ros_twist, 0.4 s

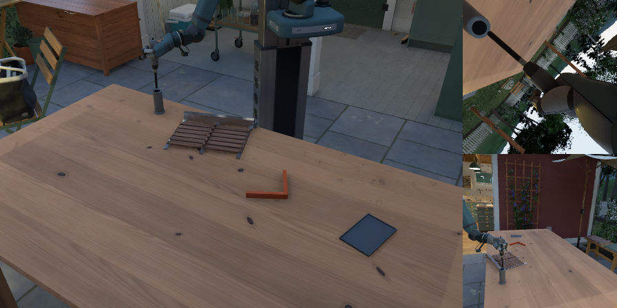R 160 -709 268, -44 -89 -11, 90 -44 -9, 0, tips 35 62 104, 20 37 70, 6 35 71. Base. Camera 1868 -764 880, -81 20 -55, 25 97 -1

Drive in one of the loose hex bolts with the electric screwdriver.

twist: {linear: {x: 0.002, y: 0.002, z: 0.029}, angular: {x: 0.00, y: 0.00, z: 0.00}}
gripper: {position: 0.000}
thumb: {thumb_x: 0.000, thumb_y: 0.000, thumb_z: 0.000}
index: {index_x: -0.001, index_y: 0.000, index_z: -0.003}
middle: {middle_x: 0.000, middle_y: 0.000, middle_z: 0.000}
cmd_vel: {linear: {x: 0.000, y: 0.000}, angular: {z: 0.000}}
